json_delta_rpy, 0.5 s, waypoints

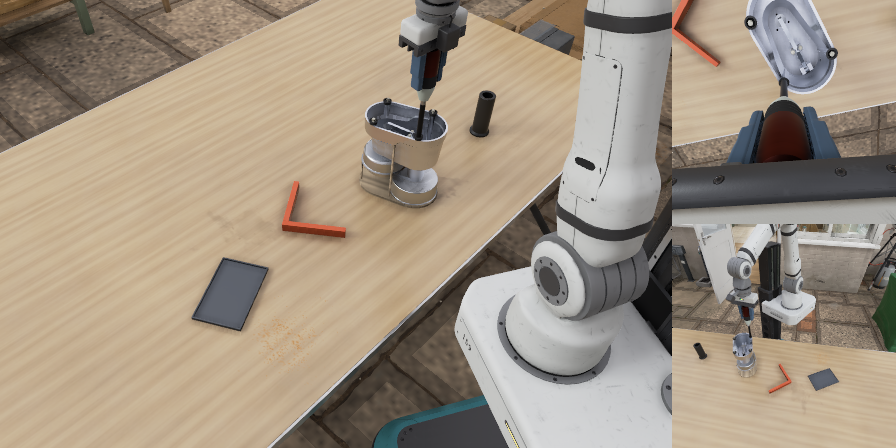R 106 -450 1081, -1 -1 -100, -92 -38 1, 37. Base. Camera 508 372 1679, -19 -65 -74, -96 27 1

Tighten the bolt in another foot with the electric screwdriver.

{"arm": {"position": {"x": 0.0, "y": 0.0, "z": -2.7}, "rotation": {"roll": 0.1, "pitch": 0.1, "yaw": 0.0}, "grip": 0.00}, "base": {"forward": 0.0, "left": -0.1, "turn_left": 0.0}}
